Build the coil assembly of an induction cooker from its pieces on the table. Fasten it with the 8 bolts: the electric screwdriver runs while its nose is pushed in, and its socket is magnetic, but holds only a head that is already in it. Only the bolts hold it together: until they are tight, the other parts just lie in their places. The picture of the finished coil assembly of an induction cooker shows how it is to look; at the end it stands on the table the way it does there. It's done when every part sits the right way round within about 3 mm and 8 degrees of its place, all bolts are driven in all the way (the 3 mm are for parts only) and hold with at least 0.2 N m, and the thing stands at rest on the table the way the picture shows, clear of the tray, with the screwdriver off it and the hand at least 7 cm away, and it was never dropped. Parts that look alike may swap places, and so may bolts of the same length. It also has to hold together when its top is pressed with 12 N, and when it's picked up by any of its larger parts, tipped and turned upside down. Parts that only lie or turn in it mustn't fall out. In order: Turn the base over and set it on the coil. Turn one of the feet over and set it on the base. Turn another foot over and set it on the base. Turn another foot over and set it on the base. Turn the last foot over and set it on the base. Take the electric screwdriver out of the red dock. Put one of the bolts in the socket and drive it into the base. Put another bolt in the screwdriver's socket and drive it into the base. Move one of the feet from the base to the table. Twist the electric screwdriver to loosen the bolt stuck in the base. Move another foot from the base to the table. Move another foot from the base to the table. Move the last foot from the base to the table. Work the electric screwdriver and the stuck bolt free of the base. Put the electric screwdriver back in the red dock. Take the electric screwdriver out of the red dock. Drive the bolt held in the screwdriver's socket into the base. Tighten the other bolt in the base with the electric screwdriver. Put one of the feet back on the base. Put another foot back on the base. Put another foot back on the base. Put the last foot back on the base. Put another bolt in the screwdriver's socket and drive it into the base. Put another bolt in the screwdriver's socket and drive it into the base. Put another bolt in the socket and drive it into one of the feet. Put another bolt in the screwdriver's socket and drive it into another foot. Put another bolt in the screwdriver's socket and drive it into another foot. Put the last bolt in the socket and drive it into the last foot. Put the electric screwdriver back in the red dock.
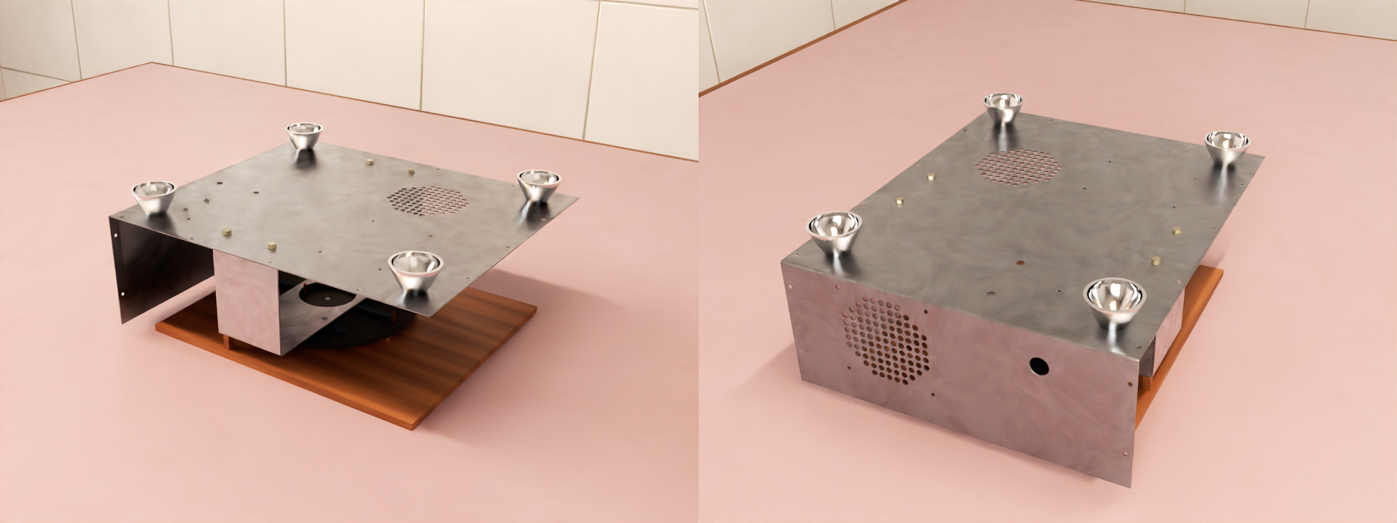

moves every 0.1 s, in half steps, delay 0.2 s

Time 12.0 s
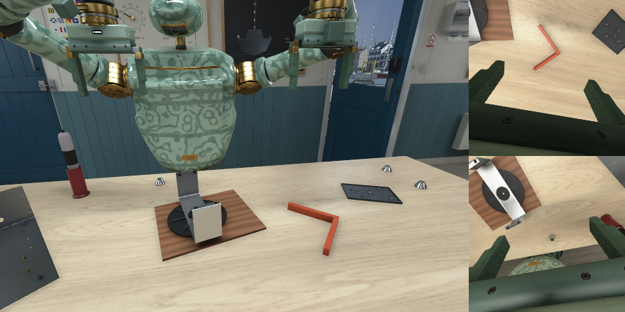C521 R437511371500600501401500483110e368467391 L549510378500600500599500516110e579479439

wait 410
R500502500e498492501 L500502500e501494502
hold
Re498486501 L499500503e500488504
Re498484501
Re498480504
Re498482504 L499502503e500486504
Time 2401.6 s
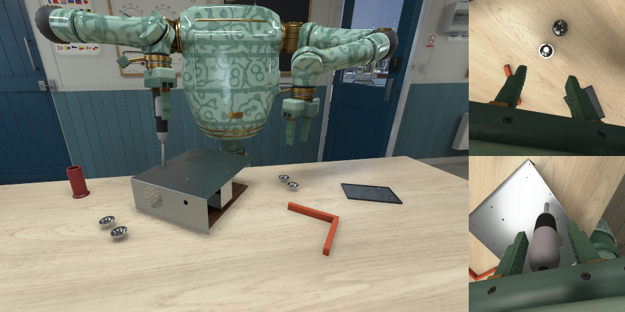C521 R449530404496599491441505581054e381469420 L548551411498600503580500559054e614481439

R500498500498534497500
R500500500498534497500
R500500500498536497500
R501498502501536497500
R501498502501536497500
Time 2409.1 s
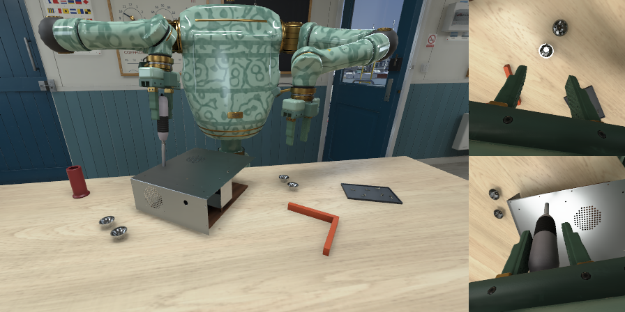C521 R449531404495599488541513590040e381474420 L548551411498600503580500559054e614481439

hold
hold
hold
R501498502498500501500
R504498502
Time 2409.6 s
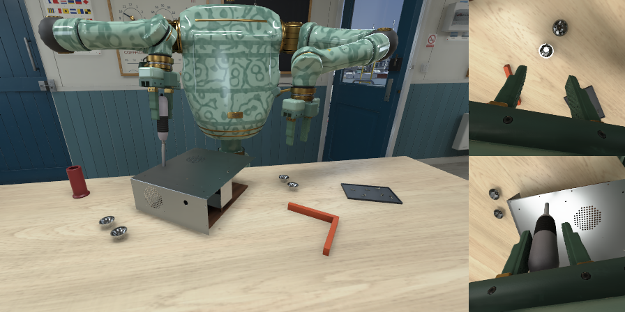C521 R450530404495599488541513590040e381474420 L548551411498600503580500559054e614481439

hold
R501500502
hold
hold
hold
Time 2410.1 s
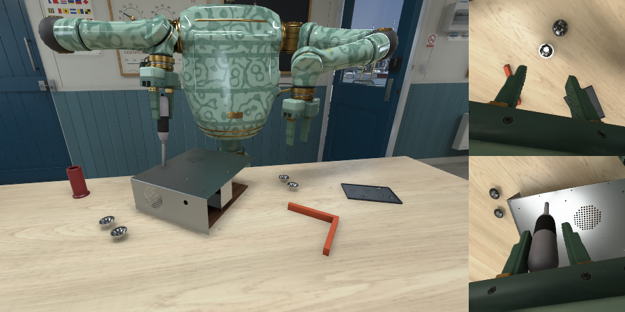C521 R450530405494599487541514590041e381474420 L548551411498600503580500559054e614481439

hold
hold
hold
hold
hold
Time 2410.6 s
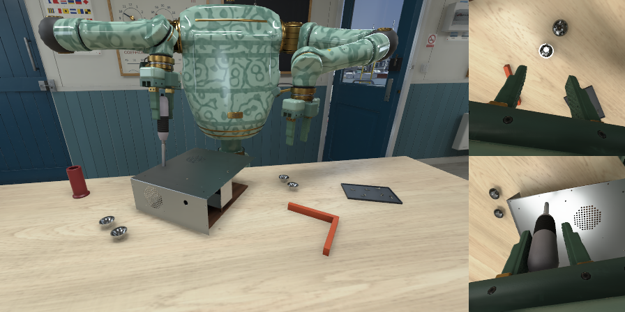C521 R450531404494599487541514590041e381474420 L548551411498600503580500559054e614481439

hold
hold
hold
hold
hold
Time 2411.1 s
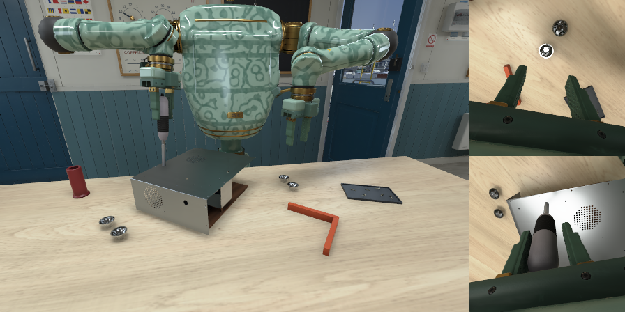C521 R450531404494599487541514590041e381474420 L548551411498600503580500559054e614481439

R501498502498498501500
R500498504
R500498504497500499500
hold
R499498503498500501500
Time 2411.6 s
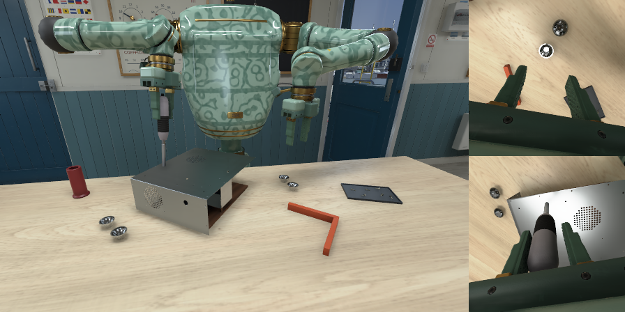C521 R450530405495599486541515590041e381474420 L548551411498600503580500559054e614481439

hold
R501500502
hold
hold
hold
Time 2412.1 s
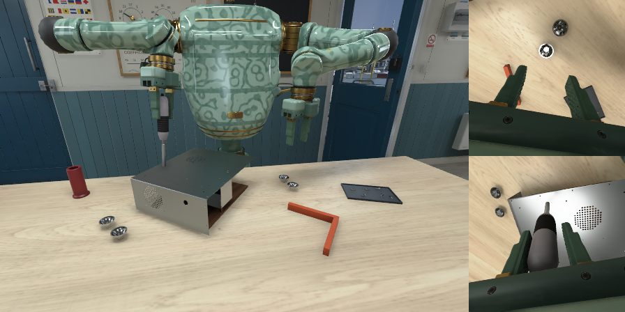C521 R450530405494599485541516590041e381474420 L548551411498600503580500559054e614481439

hold
hold
hold
hold
hold
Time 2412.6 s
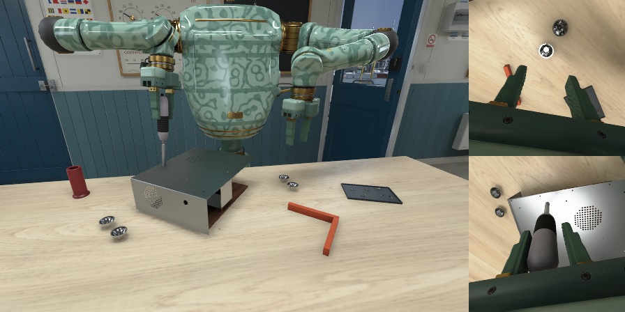C521 R450531405494599486541516590041e381474420 L548551411498600503580500559054e614481439

hold
hold
hold
hold
hold
